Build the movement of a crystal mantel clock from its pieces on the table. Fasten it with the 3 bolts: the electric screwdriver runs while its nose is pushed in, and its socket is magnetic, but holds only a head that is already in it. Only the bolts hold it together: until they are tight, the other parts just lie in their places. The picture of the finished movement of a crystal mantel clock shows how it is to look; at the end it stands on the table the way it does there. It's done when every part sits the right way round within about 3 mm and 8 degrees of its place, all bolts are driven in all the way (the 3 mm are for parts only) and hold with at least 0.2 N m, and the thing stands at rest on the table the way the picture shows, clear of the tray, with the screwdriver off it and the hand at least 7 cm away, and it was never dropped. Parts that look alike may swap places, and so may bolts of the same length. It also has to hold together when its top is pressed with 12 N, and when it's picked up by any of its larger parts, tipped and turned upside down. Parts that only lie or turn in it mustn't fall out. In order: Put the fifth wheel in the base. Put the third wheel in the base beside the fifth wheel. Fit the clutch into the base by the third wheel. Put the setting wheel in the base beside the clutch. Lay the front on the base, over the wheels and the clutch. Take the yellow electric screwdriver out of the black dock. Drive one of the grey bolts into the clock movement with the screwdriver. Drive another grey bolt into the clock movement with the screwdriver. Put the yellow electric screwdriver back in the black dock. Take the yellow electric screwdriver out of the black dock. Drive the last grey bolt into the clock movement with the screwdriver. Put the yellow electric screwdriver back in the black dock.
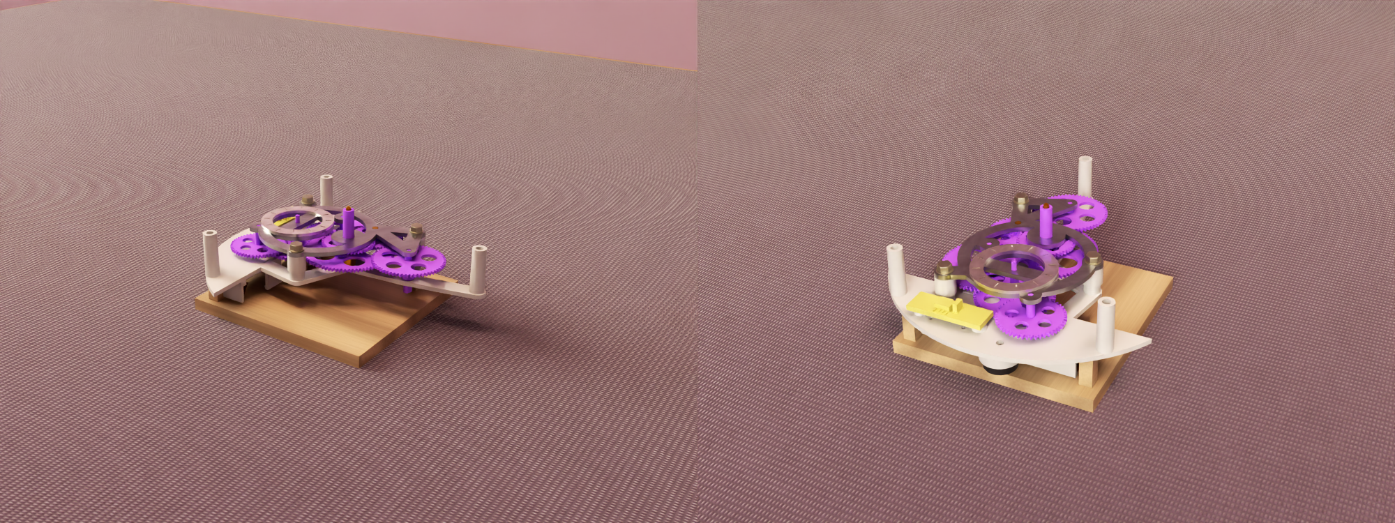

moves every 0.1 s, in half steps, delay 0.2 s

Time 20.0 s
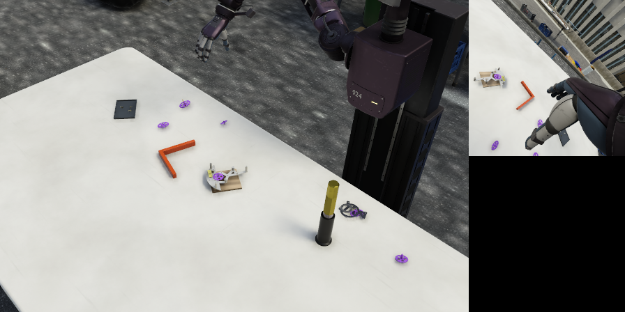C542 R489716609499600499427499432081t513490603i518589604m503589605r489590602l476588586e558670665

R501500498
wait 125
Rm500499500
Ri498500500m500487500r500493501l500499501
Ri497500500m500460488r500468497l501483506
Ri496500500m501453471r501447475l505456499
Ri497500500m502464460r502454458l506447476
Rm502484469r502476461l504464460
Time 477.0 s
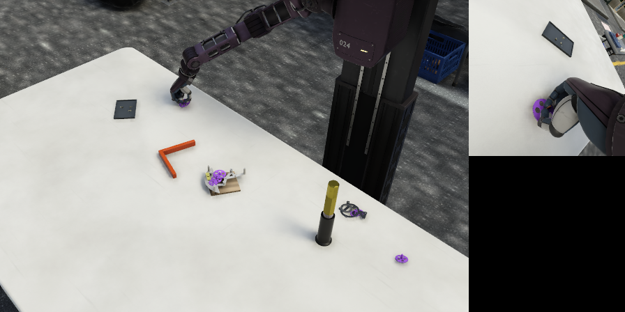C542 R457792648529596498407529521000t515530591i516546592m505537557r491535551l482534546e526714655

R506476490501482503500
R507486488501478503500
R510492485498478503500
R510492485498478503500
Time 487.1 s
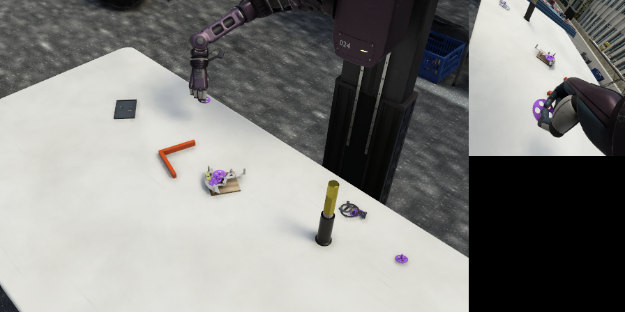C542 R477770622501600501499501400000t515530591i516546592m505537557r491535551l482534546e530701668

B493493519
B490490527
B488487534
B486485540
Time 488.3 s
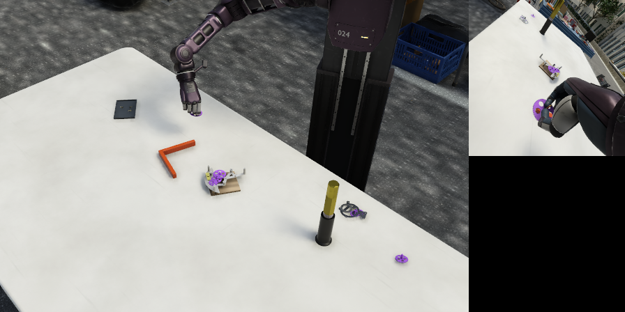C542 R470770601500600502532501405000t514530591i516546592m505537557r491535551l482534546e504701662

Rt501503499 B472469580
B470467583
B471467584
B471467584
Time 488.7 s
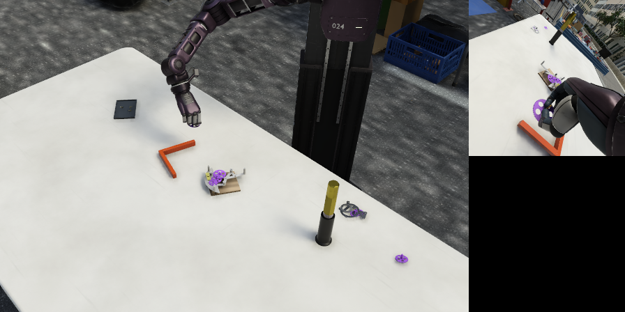C542 R469770585500600502554502416000t514530591i516546592m505537557r491535551l482534546e488701653

B471467584
B471467582
B473469579
B473470578
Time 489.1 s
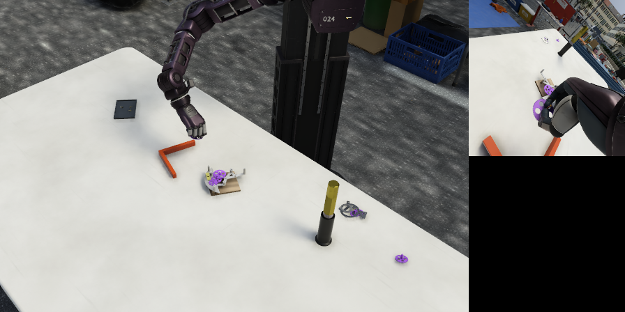C542 R473770569500600502573501432000t514530591i516546592m505537557r491535551l482534546e474701640

B474471575
B475472571
B477474565
B478476561
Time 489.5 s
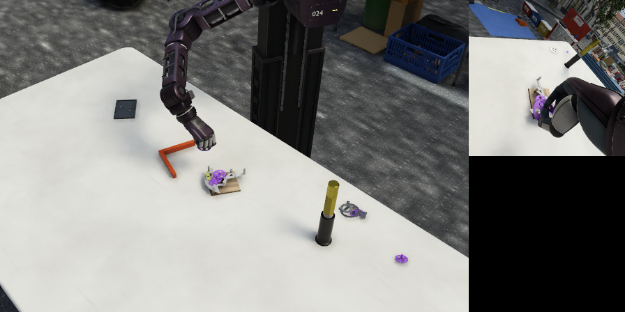C542 R480770556499600502587502451000t514530591i516546592m505537557r491535551l482534546e464701624

B480479555
B482481550
B485484543
B487487536
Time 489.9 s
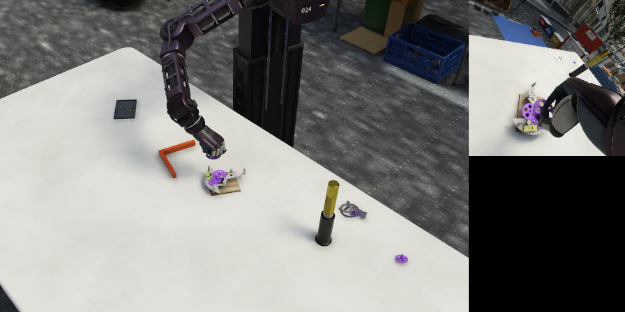C542 R487770546499600501595501468000t514530591i516546592m505537557r491535551l482534546e459701611

B489489529
B492492521
B495495514
B498497507
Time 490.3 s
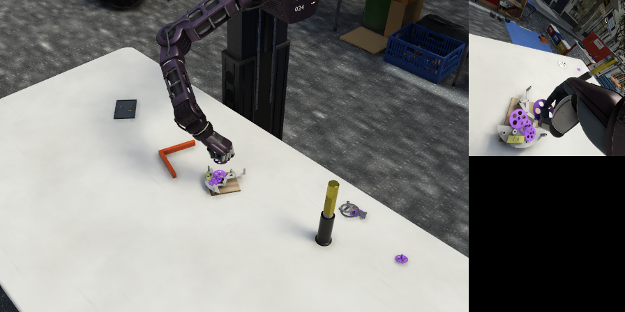C542 R493770541499600501598501479000t514530591i516546592m505537557r491535551l482534546e458701602

hold
hold
hold
hold
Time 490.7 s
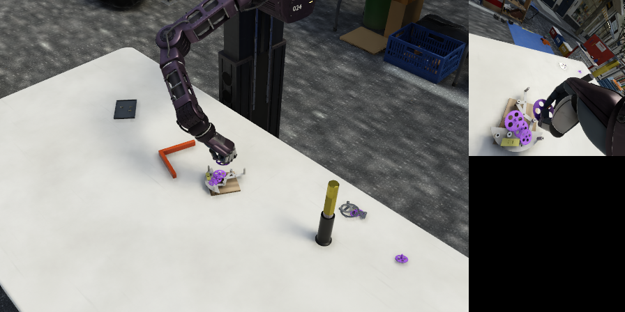C542 R494770540499600501598501482000t514530591i516546592m505537557r491535551l482534546e457701600

hold
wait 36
Rt501503499
hold
hold
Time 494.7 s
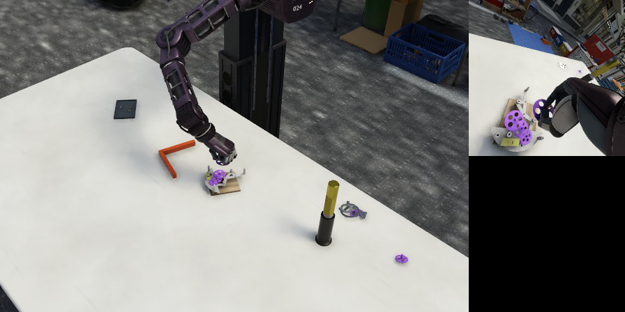C542 R494770540499600501598501482000t514530591i516546592m505537557r491535551l482534546e457701600

hold
hold
hold
hold
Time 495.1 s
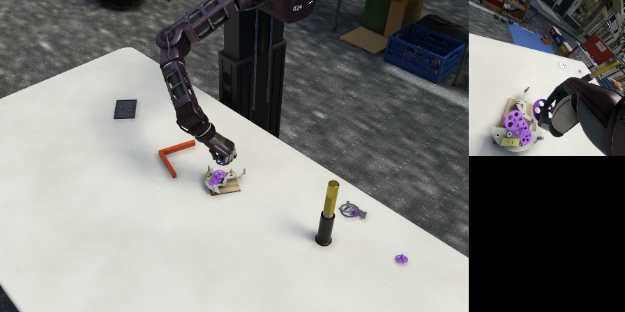C542 R494770540499600501598501482000t515530591i516546592m505537557r491535551l482534546e457701600

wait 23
R502500501
R505508503506502499500
R508518505510504499500
R509526508514504497500
R508532510517504496500
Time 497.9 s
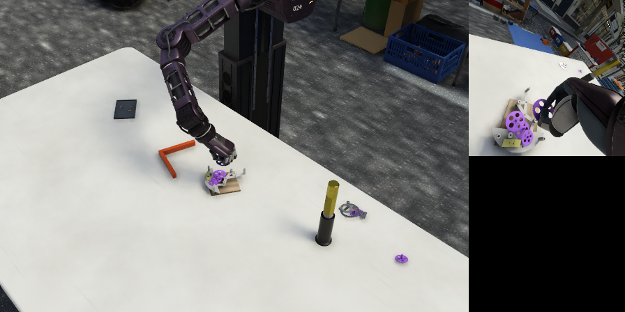C542 R494772540499600503598501481000t515530591i516546592m505537557r491535551l482534546e458701600

R509538508515504498500t500503498
R508542505513504498500
R507538504
R503534502
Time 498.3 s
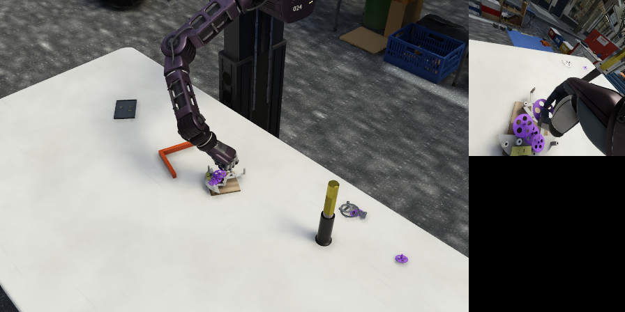C542 R496778542501599514598502478000t515530591i516546592m505537557r491535551l482534546e461705597

R502526501
R502522501
hold
R502504501
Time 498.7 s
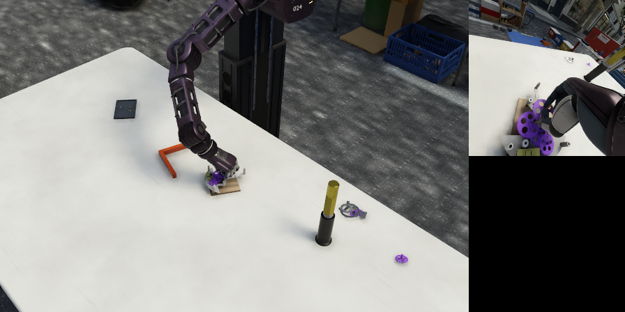C542 R496785543502599516597501478000t515530591i516546592m505537557r491535551l482534546e465710596

hold
hold
Ri501497498
hold
hold
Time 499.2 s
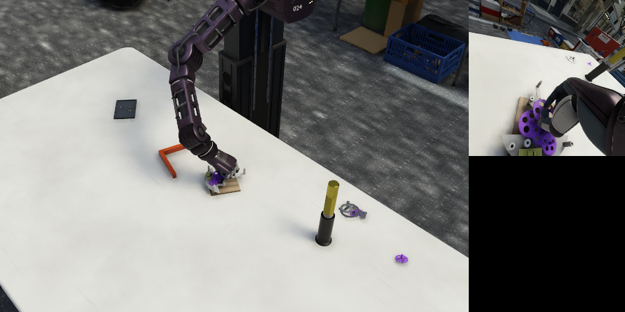C542 R496786543502599515597502478000t515530591i516546592m505537557r491535551l482534546e466711595

Rt500502499
hold
Rt500503499
hold
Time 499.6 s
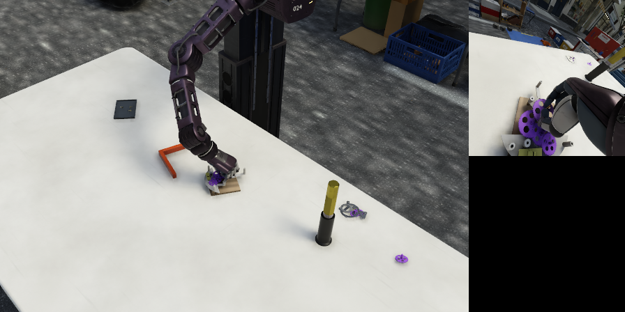C542 R496786543502599515597502478000t515530591i516546592m505537557r491535551l482534546e466711595

hold
hold
hold
hold
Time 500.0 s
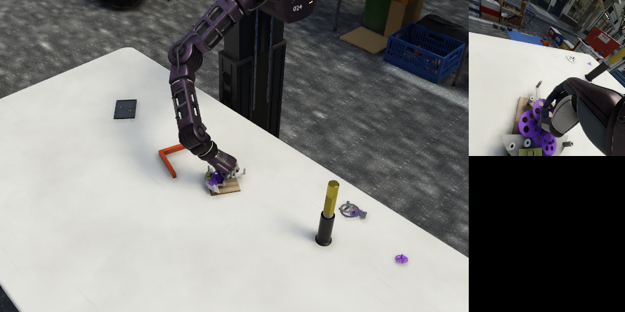C542 R496786543502599515597502478000t515530591i516546592m505537557r491535551l482534546e466711595

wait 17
Rt501503499
hold
hold
hold
hold
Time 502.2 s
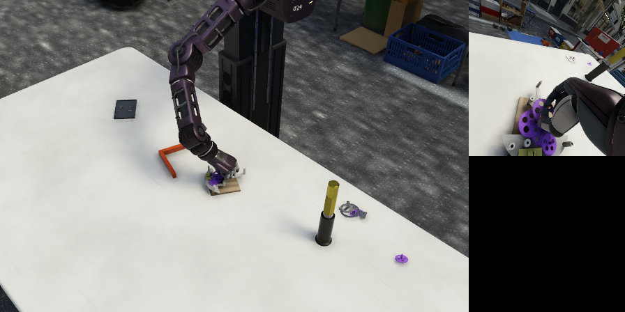C542 R496786543502599515597502478000t515530591i516546592m505537557r491535551l482534546e466711595

hold
hold
Rt500503498
hold
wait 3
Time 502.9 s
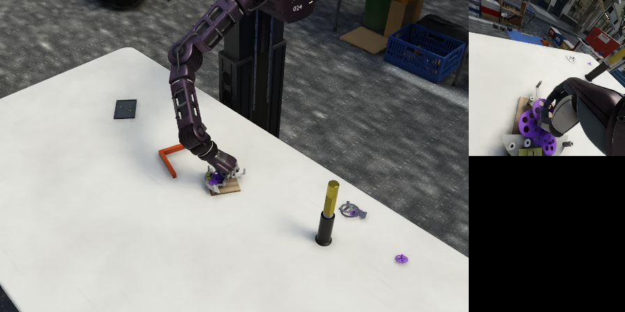C542 R496786543502599515597502478000t515530591i516546592m505537557r491535551l482534546e466711595

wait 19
R502500501501500503500
R503500499502502508500
R503502499504502509500
R503504499503502507500
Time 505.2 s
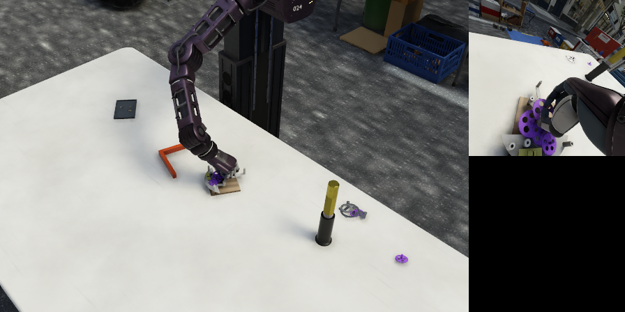C542 R496786543501599516597502478000t515530591i516546592m505537557r491535551l482534546e466711595

R502506501
R500508500501500503500
hold
hold
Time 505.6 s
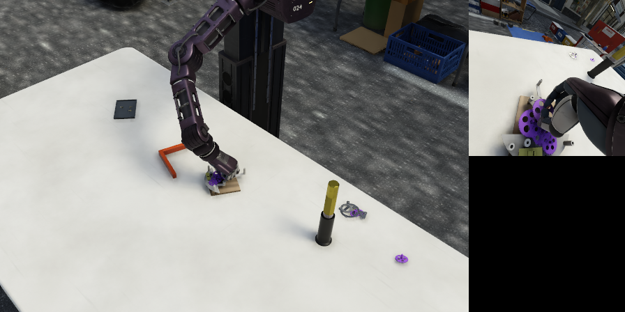C542 R496787542497598517597507477000t515530591i516546592m505537557r491535551l482534546e467710594

R502500501
hold
R502502501
hold
hold
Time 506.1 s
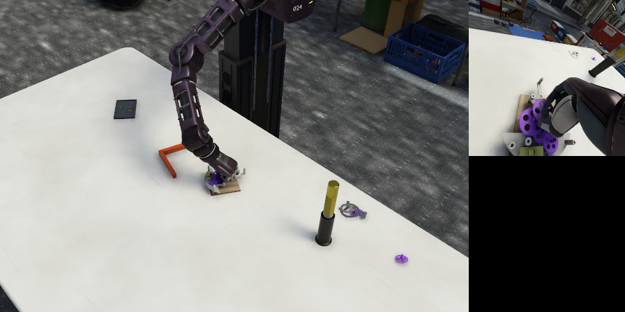C542 R496788542496598518597508477000t515530591i516546592m505537557r491535551l482534546e467711594

R502500501
hold
hold
R500500500
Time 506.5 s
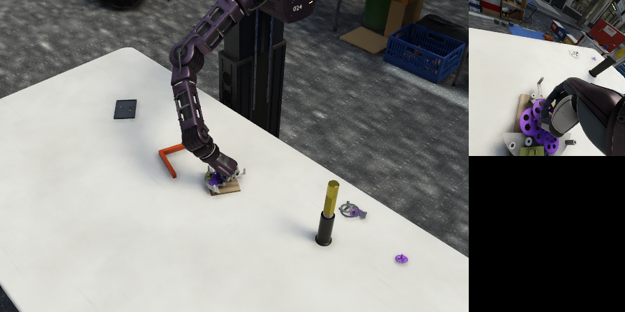C542 R496788542496598518597508477000t515530591i516546592m505537557r491535551l482534546e467711594

R500502500
hold
R502498501i500497499
hold
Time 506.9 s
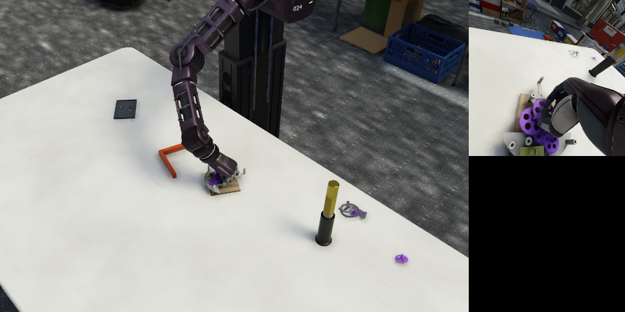C542 R496789542496598518597508477000t515530590i516546592m505537557r491535551l482534546e468711594

hold
Rt501503499
hold
hold
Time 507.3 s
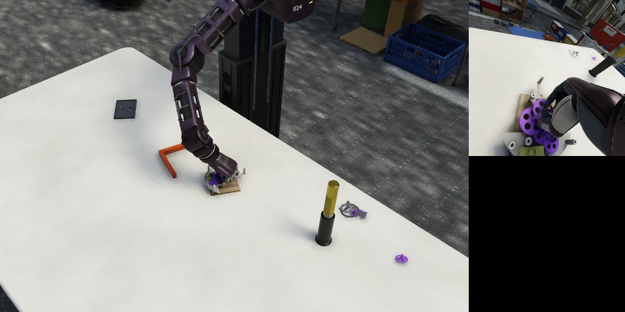C542 R496789542496598518597508477000t515530591i516546592m505537557r491535551l482534546e467711594

hold
hold
hold
hold
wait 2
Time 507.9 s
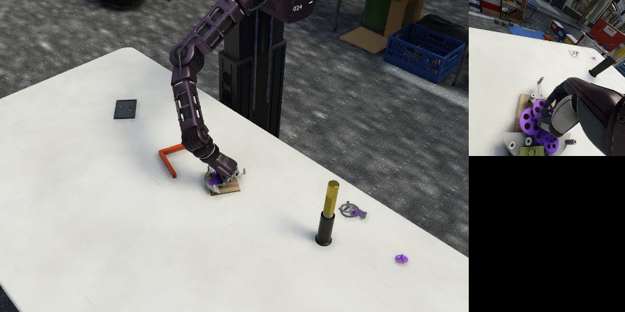C542 R496789542496598518597508477000t515530591i516546592m505537557r491535551l482534546e467711594

R503500502
R504500500
Rt500503499
hold
R504500500
hold
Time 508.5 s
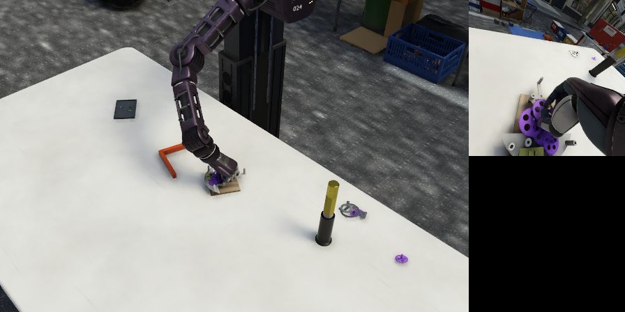C542 R496789542496598518597508477000t516530591i516546592m505537557r491535551l482534546e468711594

Ri500497498
hold
R504500500
hold
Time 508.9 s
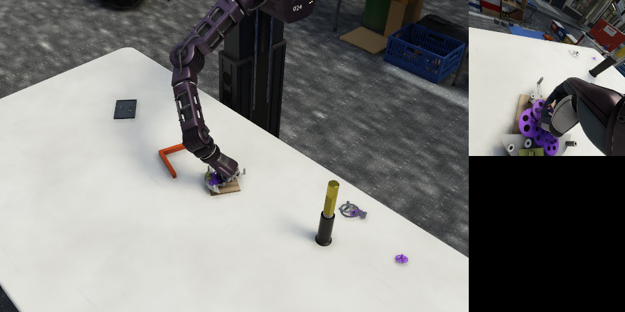C542 R496789542496598518597508477000t515530591i516546592m505537557r491535551l482534546e468711594

hold
hold
hold
R499500502
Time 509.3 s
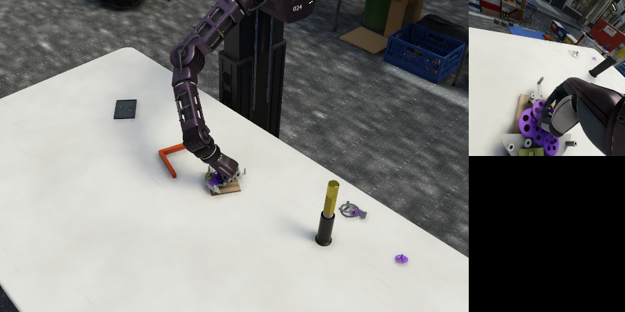C542 R497789542496598518597508477000t515530591i516546592m505537557r491535551l482534546e468711594

R498500503498500496500
R496498502498500492500
R496498502499498490500
R499500502499494490500t500503498
